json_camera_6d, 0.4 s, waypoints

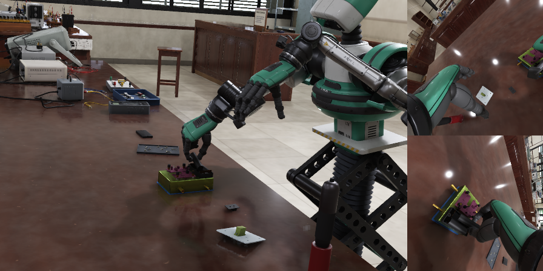R -26 64 1529, -7 79 61, -92 18 -34, 4, tips 16 33 124, 16 61 125, 7 45 63, -10 43 56, -22 42 51. L 136 -50 1244, -7 96 26, 93 -3 36, 96, tips 15 12 123, 21 -106 124, 4 -106 125, -13 -107 122, -28 -104 102. Base. Camera 540, 8 -96 -26
{"right": {"position": [-0.026, 0.064, 1.529], "rotation": [0.376, 0.588, -0.716, -0.924, 0.179, -0.338], "gripper": 0.004, "thumb": [0.016, 0.033, 0.124], "index": [0.016, 0.061, 0.125], "middle": [0.007, 0.045, 0.063], "ring": [-0.010, 0.043, 0.056], "little": [-0.022, 0.042, 0.051]}, "left": {"position": [0.136, -0.050, 1.244], "rotation": [-0.358, -0.268, 0.894, 0.931, -0.027, 0.364], "gripper": 0.096, "thumb": [0.015, 0.012, 0.123], "index": [0.021, -0.106, 0.124], "middle": [0.004, -0.106, 0.125], "ring": [-0.013, -0.107, 0.122], "little": [-0.028, -0.104, 0.102]}, "base": [0.000, 0.000, 0.000]}

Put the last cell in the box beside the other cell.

{"right": {"position": [-0.027, 0.073, 1.531], "rotation": [0.377, 0.588, -0.716, -0.924, 0.179, -0.339], "gripper": 0.000, "thumb": [0.018, 0.049, 0.118], "index": [0.018, 0.044, 0.119], "middle": [0.007, 0.045, 0.063], "ring": [-0.010, 0.043, 0.056], "little": [-0.021, 0.042, 0.051]}, "left": {"position": [0.136, -0.050, 1.244], "rotation": [-0.357, -0.267, 0.895, 0.931, -0.026, 0.364], "gripper": 0.096, "thumb": [0.015, 0.012, 0.123], "index": [0.021, -0.106, 0.124], "middle": [0.004, -0.106, 0.125], "ring": [-0.013, -0.107, 0.122], "little": [-0.028, -0.104, 0.102]}, "base": [0.000, 0.000, 0.000]}
